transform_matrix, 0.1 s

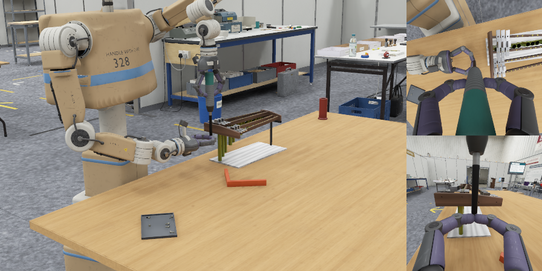R 353 105 123, 42 91 1, 91 -42 0, 0, tips 0 -7 130, 0 7 130. L 350 101 271, 0 0 -100, 43 90 0, 24, tips 0 22 130, 0 -19 130. Base. Camera 1088 -1554 640, -40 87 -27, 91 41 -3
right matrix: -0.002 0.908 0.420 0.353 -0.006 -0.420 0.908 0.105 1.000 -0.001 0.007 0.123; gripper: 0.000; thumb: 0.000 -0.007 0.130; index: 0.000 0.007 0.130
left matrix: -0.901 0.435 -0.004 0.350 0.435 0.901 0.003 0.101 0.005 0.001 -1.000 0.271; gripper: 0.024; thumb: 0.000 0.022 0.130; index: 0.000 -0.019 0.130
base: 0.000 0.000 0.000

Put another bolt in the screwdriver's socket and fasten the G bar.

right matrix: -0.002 0.908 0.420 0.354 -0.006 -0.420 0.908 0.105 1.000 -0.001 0.007 0.123; gripper: 0.007; thumb: 0.000 -0.013 0.130; index: 0.000 0.012 0.130
left matrix: -0.904 0.427 -0.005 0.351 0.427 0.904 0.003 0.102 0.006 0.000 -1.000 0.271; gripper: 0.009; thumb: 0.000 0.008 0.123; index: 0.000 0.002 0.118
